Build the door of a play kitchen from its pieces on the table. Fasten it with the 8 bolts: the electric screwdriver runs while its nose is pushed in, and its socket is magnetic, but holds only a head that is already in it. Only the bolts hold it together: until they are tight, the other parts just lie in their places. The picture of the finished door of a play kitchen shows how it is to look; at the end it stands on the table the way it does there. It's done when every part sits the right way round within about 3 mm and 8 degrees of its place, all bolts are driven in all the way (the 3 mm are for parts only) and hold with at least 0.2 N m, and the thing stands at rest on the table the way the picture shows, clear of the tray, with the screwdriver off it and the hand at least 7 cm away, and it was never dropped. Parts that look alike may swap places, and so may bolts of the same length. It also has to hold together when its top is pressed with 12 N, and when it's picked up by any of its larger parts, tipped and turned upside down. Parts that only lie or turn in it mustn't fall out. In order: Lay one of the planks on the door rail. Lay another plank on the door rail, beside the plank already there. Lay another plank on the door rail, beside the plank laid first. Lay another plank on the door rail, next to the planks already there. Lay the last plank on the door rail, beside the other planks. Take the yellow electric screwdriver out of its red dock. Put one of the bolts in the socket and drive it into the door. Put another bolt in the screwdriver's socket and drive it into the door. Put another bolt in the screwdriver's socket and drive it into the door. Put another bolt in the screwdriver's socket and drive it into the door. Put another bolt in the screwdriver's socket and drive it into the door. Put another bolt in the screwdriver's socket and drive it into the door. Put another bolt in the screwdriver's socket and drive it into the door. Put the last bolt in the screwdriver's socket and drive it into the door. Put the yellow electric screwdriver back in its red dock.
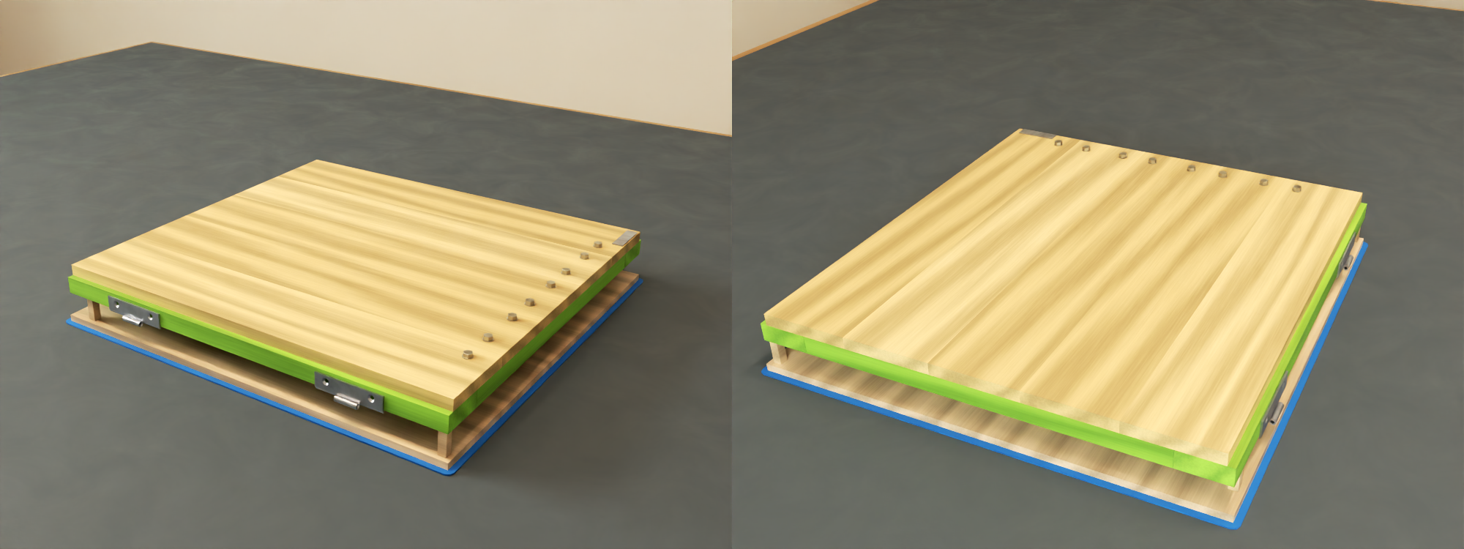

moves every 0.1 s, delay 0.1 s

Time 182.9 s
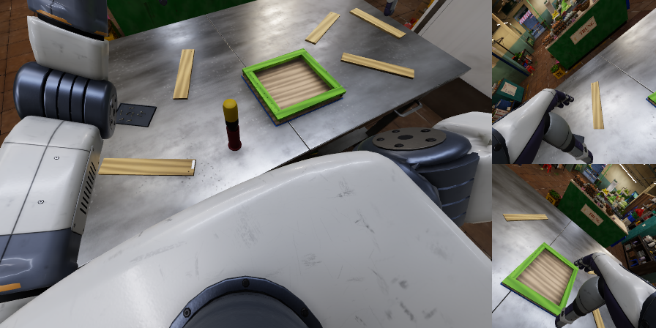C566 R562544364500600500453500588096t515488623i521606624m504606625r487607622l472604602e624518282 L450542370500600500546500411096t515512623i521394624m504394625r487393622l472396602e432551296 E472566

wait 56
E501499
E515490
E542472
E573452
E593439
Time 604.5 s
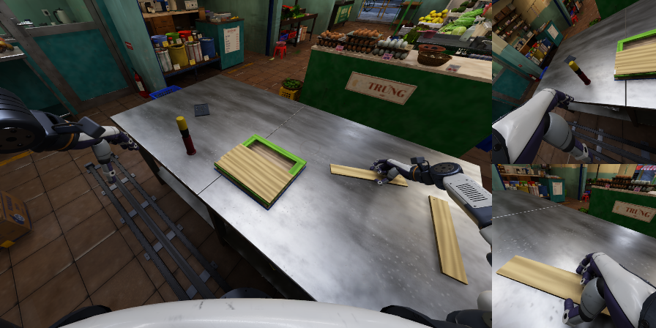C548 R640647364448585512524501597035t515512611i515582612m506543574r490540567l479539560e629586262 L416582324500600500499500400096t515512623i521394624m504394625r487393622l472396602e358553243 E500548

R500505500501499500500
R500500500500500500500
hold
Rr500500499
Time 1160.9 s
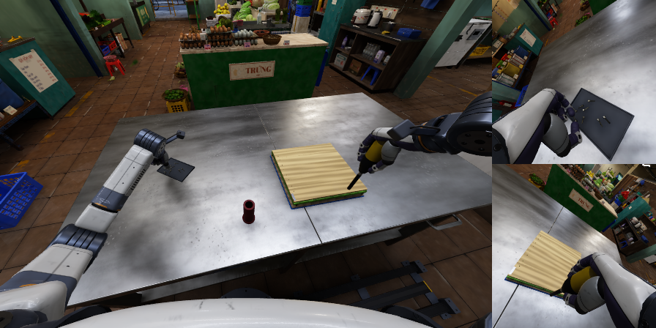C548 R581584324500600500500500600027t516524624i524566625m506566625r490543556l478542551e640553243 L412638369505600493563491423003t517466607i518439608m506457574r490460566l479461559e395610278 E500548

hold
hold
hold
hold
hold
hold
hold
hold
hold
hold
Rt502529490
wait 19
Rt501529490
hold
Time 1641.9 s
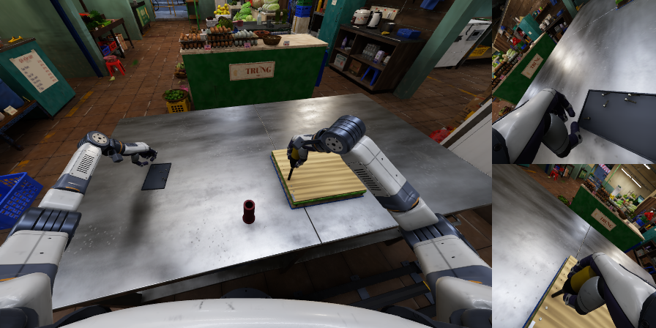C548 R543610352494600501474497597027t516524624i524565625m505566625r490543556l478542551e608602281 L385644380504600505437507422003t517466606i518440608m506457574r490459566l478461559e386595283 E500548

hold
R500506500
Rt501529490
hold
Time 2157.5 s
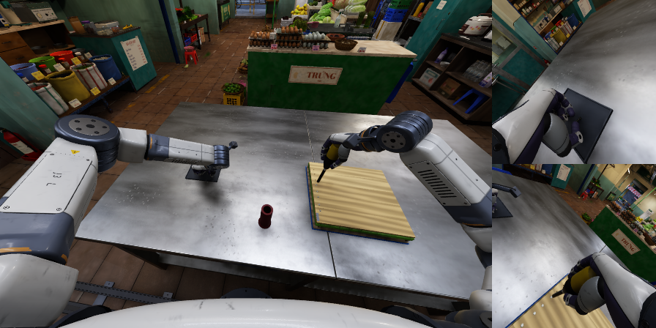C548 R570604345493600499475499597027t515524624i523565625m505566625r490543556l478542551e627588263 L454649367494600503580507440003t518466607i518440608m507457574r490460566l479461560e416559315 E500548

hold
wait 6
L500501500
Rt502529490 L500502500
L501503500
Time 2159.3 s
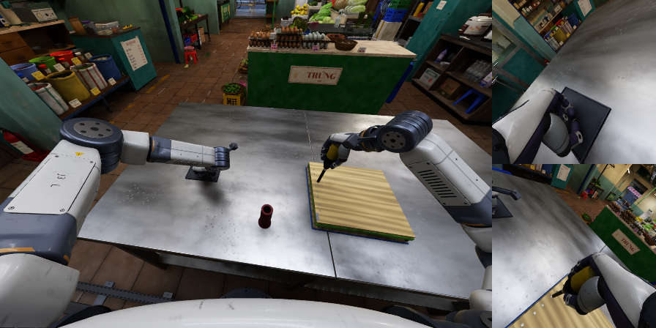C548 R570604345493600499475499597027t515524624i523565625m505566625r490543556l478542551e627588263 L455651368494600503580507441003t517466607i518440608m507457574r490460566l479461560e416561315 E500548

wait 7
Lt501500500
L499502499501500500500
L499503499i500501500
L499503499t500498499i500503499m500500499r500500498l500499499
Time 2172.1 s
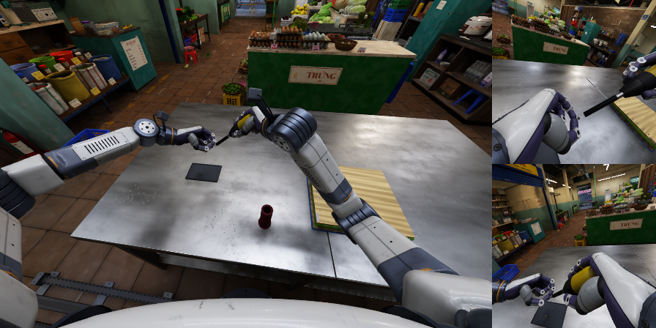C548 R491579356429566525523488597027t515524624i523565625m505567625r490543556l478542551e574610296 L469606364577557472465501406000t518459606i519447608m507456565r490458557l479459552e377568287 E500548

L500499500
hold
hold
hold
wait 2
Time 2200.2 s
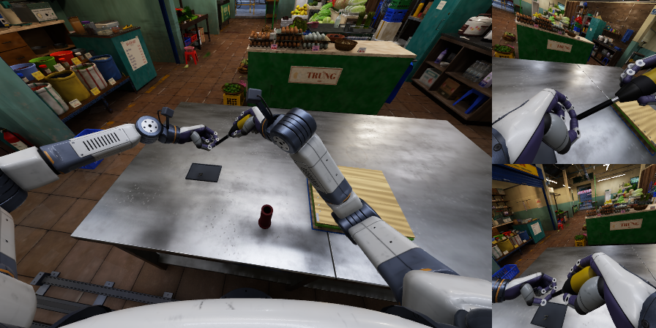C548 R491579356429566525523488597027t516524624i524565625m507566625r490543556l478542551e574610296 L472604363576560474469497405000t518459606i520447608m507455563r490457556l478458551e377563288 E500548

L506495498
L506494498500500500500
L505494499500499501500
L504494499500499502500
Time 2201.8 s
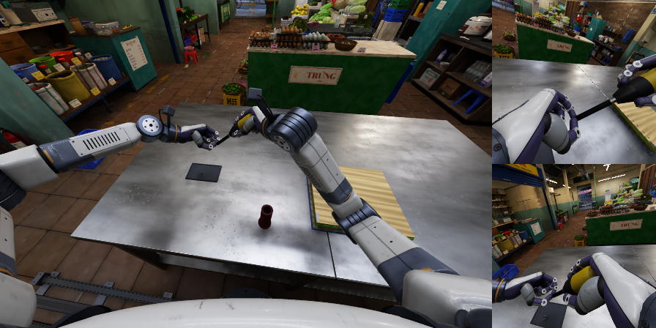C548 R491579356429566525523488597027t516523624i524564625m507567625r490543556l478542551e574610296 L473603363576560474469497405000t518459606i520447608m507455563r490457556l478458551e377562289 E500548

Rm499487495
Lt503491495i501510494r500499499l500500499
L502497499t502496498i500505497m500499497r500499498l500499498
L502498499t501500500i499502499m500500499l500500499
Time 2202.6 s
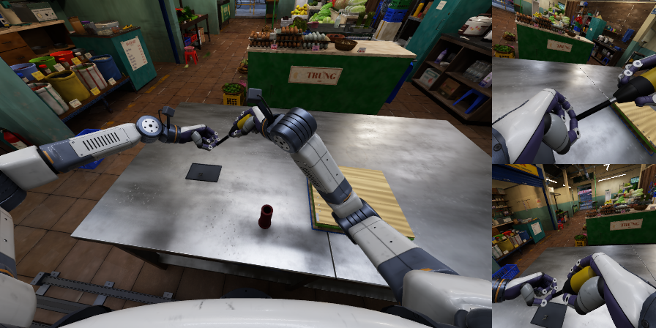C548 R491579356429566525523488597027t516523624i524564625m506566625r490543556l478542551e574610296 L472603363576560474469497405000t517459606i519446608m507456566r490459559l478460554e377563288 E500548

L498502501m500500503
L497503501l500500501
L496504502r500500501
L495506502500500500500
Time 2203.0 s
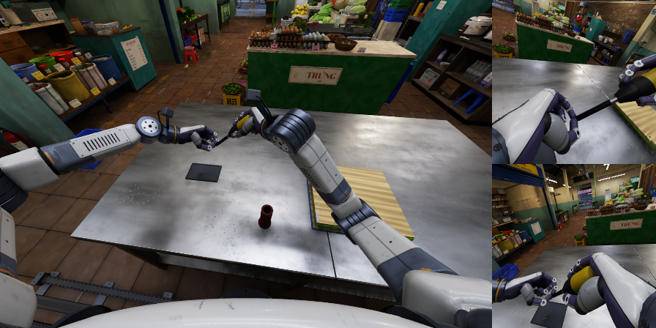C548 R491580356429566525523488597027t516524624i524565625m506566625r490543556l478542551e574610295 L471604363576560474469497405000t518460606i519447608m507456569r490459562l478460556e377564288 E500548

L494507502m500500501
L494507502
L496505502l501500501
Rt503530490 Li500501500
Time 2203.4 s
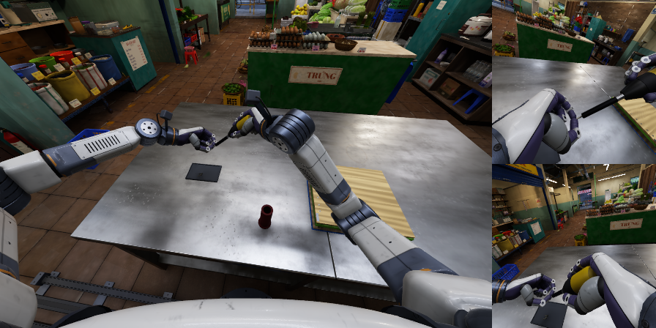C548 R491580356429566525523488597027t517524624i524565625m506566625r490543556l478542551e574610295 L469607364576560473469497405000t518459606i519448607m507456570r490459562l478460556e377566288 E500548

hold
hold
hold
hold
hold
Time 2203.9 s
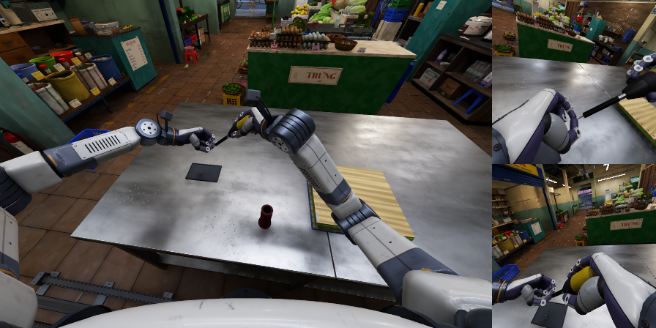C548 R491580356429566525523488597027t516524624i524565625m506566625r490543556l478542551e574610295 L469607364576560474469497405000t518459606i519448607m507456570r490459562l479460556e377566288 E500548

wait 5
Rt502530490
hold
hold
Ri498489497
hold
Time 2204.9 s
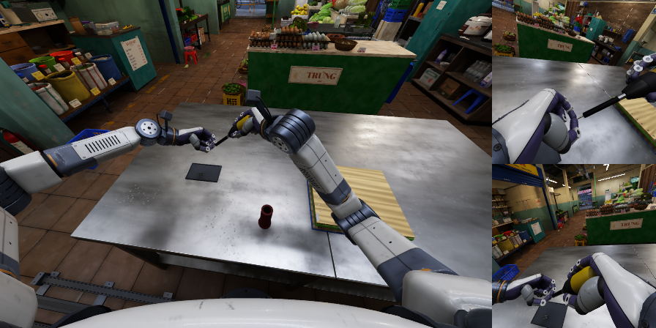C548 R491580356429566525523488597027t516524624i524565625m506567625r490543556l478542551e574610295 L469607364576560474469497405000t518459606i519448607m507456570r490459562l479460556e377566288 E500548

hold
hold
hold
hold
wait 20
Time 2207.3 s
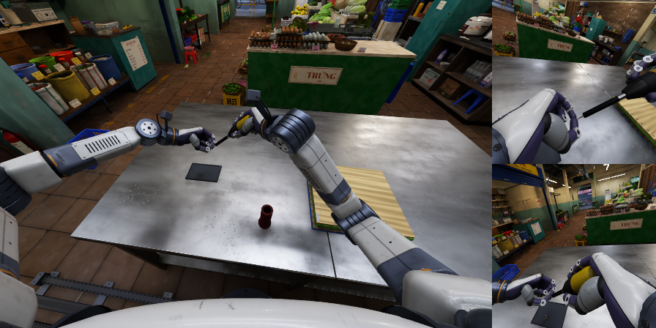C548 R491580356429566525523488597027t516524624i524565625m506567625r490543556l478542551e574610295 L469607364576560474469497405000t518459606i519448607m507456570r490459562l479460556e377566288 E500548

hold
hold
hold
hold
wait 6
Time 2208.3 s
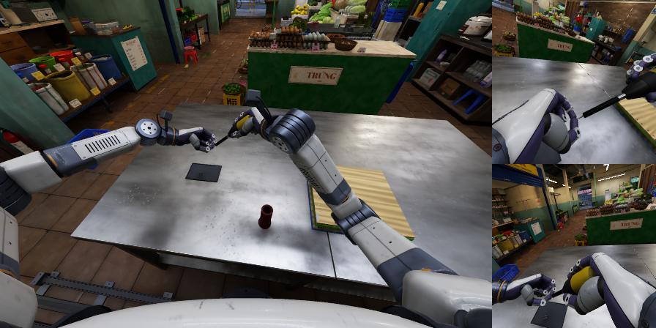C548 R491580356429566525523488597027t516524624i524565625m506567625r490543556l478542551e574610295 L469607364576560474469497405000t518459606i519448607m507456570r490459562l479460556e377566288 E500548

hold
hold
hold
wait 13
R508497498500499499500 L490502502500501501500t499500500i500499500m499500501r500500501
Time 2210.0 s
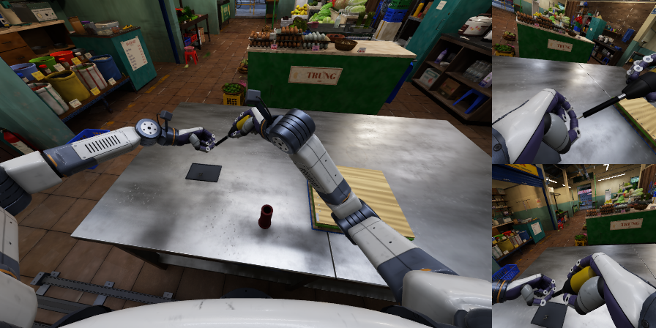C548 R491580356429566525523488597027t516524624i524565625m506567625r490543556l478542551e574610295 L469607364576560474469497405000t518459606i519448607m507456570r490459562l479460556e377566288 E500548

R519495496499498497500 L478505506501501502500t499504500i499496500m499500502r500500502l500500502
R531501497498497493500t502529490 L472508507502504506500t499507501i499493501m500501503
R538512498498495490500 L474511504504507511500t500507500i499493500m500500503r500500502
R543519500497493488500 L478511503505509515500l500500501
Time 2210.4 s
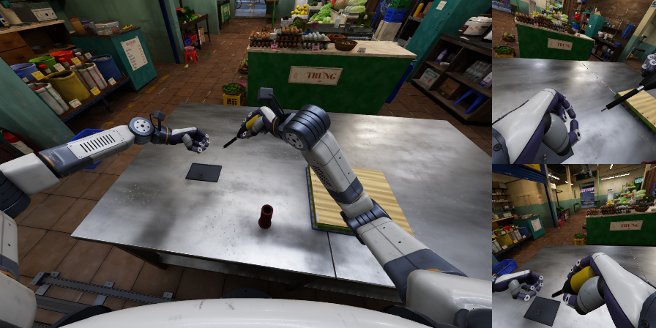C548 R502582355434572521517488598027t516524624i524565625m506567625r490543556l478542551e583608293 L459610366569567472464497407000t517465607i518442608m506457573r490459564l479460558e377567287 E500548

R544520500497492487500 L481512503506509516500i500498500
R543519500497493488500 L485512502506509515500m500500501r500501501l500501501
R543518500497493488500 L487513500507509514500e503492505
R544516500497493487500 L490515499508509514500
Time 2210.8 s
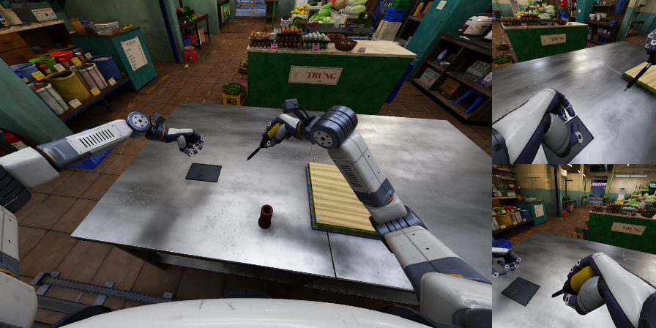C548 R521591355446584511505490599027t516524624i524565625m506567625r490543556l478542551e599605286 L451617367549582470453496412003t518466606i518440608m506456574r490460566l479461559e378564289 E500548

R546514499497493487500 L493515499508509514500
R547511498498493486500 L495518499508509514500
R547506498499492486500 L496517499509509514500
R546502497499492486500 L496517499509509513500
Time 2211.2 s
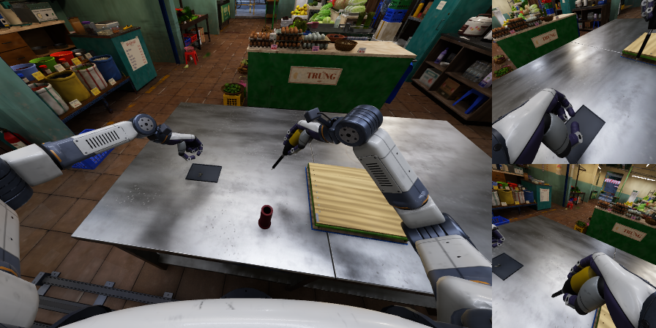C548 R541597354463593503492493599027t516524624i524565625m506567625r490543556l478542551e611599279 L447625367528593476442496418003t518466606i518440608m506456574r490460566l479461560e379563290 E500548

R546499497499492486500i498488496 L495516499509509513500
R547498498500493486500 L495517499509509513500
R546499499500493486500 L495518499509509514500
R541503499500493487500 L496522498508509513500e503497504
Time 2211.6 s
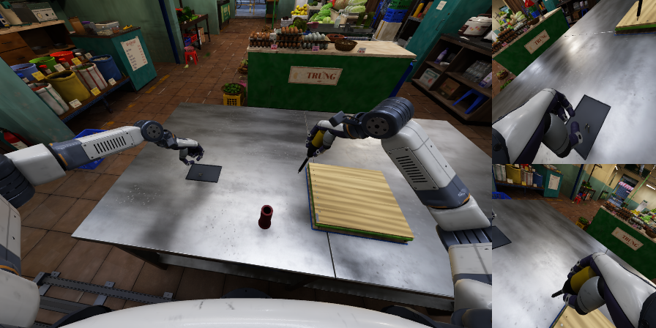C548 R561597353482598500480496598027t516524624i524565625m506567625r490543556l478542551e621591273 L444632367506599486433494426003t518466606i518440608m506456574r490460566l479461560e380563291 E500548

R535507500500494489500 L497526498508508512500
R522513501500496493500 L497526499505505508500
R510517501 L498524499
R501514500 L499517499501500501500
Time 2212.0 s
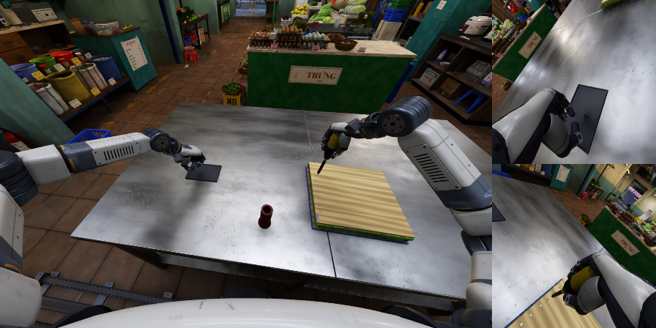C548 R572602353493600499474499597027t516524624i524565625m506567625r490543556l478542551e625588269 L443642367494600494428491431003t518466606i518440608m506456574r490460566l479461560e381564293 E500548

hold
R500499500 L500501500
hold
Rt503529490
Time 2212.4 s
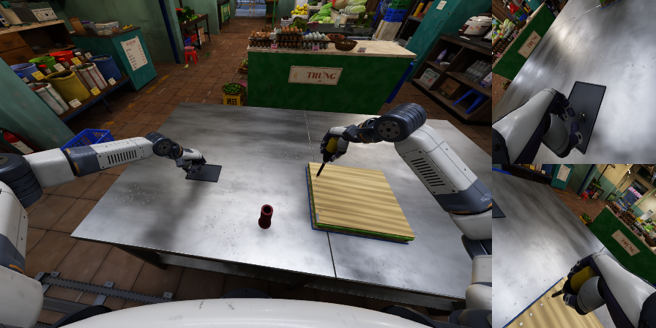C548 R572604353493600499474499597027t516524624i524565625m506567625r490543556l478542551e625589268 L443644367493600494428491431003t518466606i518440608m506456574r490460566l479461560e382565293 E500548

hold
hold
hold
Ri497488496
hold
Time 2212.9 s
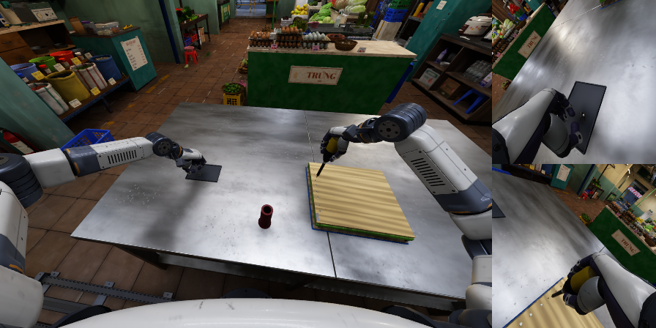C548 R572604353493600499474499597027t516524624i524565625m506567625r490543556l478542551e625589268 L443644367493600494428491431003t518466606i518440608m506456574r490460566l479461560e382565293 E500548

hold
hold
hold
hold
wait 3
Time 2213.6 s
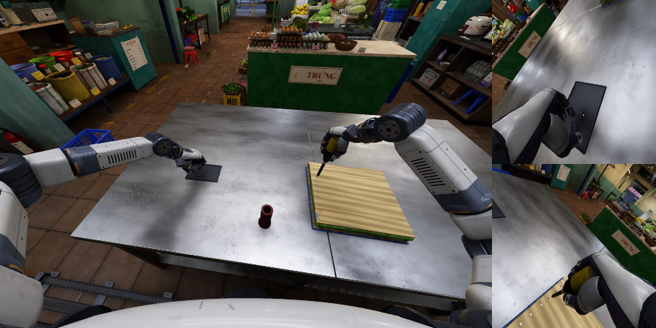C548 R572604353493600499474499597027t516524624i523565625m506566625r490543556l478542551e625589268 L443644367493600494429491431003t518466606i518440608m506456574r490460566l479461560e382565293 E500548

hold
Rt502529490
hold
hold
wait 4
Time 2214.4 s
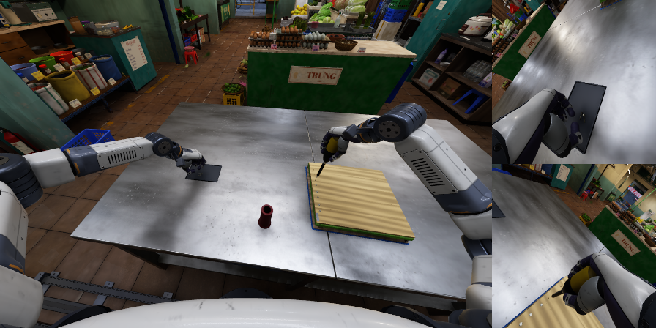C548 R572604353493600499474499597027t516524624i523565625m506566625r490543556l478542551e625589268 L443644367493600494428491431003t518466606i518440608m506456574r490460566l479461560e382565293 E500548

hold
hold
hold
hold
Rt501529490
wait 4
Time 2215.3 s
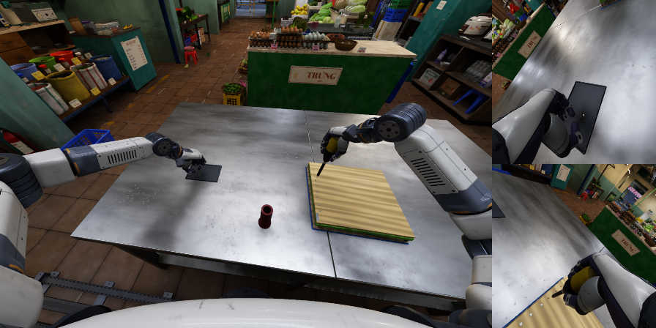C548 R572604353493600499474499597027t515524624i523565625m506567625r490543556l478542551e625589268 L443644367493600494428491431003t518466606i518440608m506456574r490460566l479461560e382565293 E500548

hold
hold
Ri499489496
hold
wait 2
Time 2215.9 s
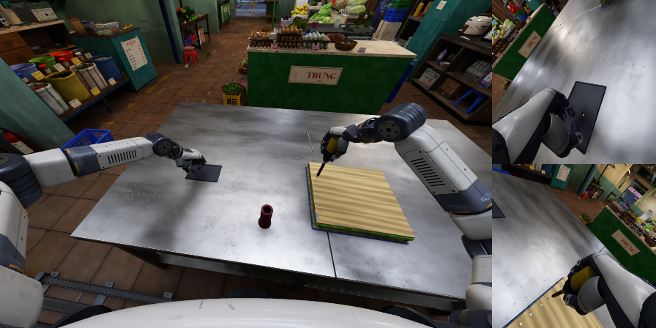C548 R572604353493600499474499597027t515524624i524565625m506567625r490543556l478542551e625589268 L443644367493600494428491431003t518466606i518440608m506456574r490460566l479461560e382565293 E500548

Ri498489497
Rt502529490
hold
hold
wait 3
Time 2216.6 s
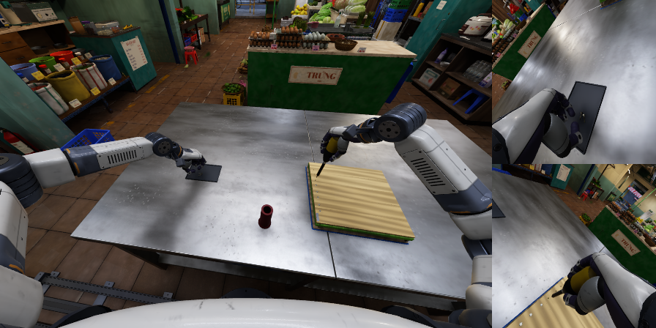C548 R572604353493600499474499597027t515524624i524565625m506567625r490543556l478542551e625589268 L443644367493600494428491431003t518466606i518440608m506456574r490460566l479461560e382565293 E500548

hold
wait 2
Rt503529490
hold
hold
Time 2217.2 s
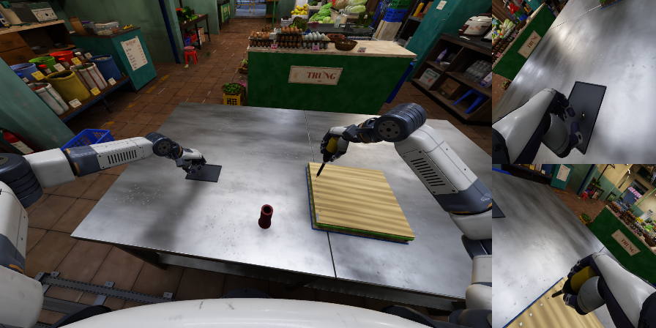C548 R572604353493600499474499597027t515524624i524565625m506567625r490543556l478542551e625589268 L443644367493600494428491431003t518466606i518440608m506456574r490460566l479461560e382565293 E500548

hold
hold
hold
hold
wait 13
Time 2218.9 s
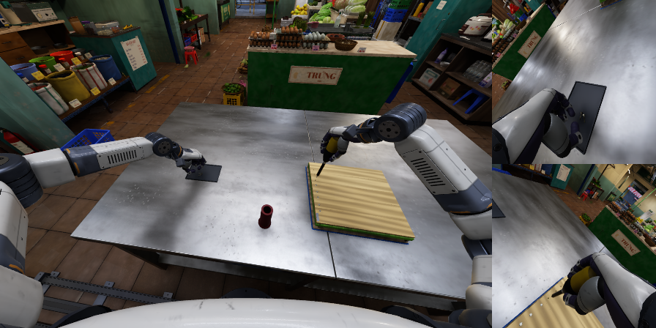C548 R572604353493600499474499597027t516524624i524565625m506567625r490543556l478542551e625589268 L443644367493600494428491431003t518466606i518440608m506456574r490460566l479461560e382565293 E500548

hold
Ri497488496
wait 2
R500499499
R499499498
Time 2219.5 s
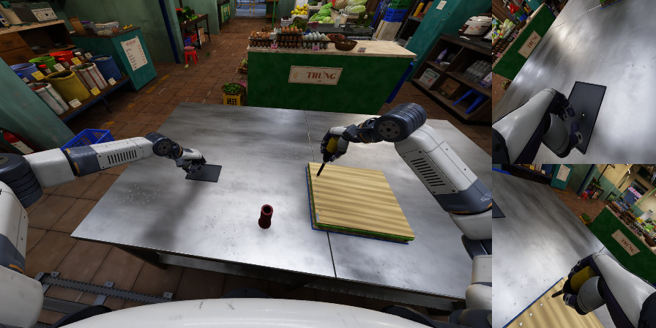C548 R572604353493600499474499597027t516524624i523565625m506567625r490543556l478542551e625589268 L443644367493600494428491431003t518466606i518440608m506456574r490460566l479461560e382565293 E500548

R498500496t502529490
R498501496
R498501496
R499501497
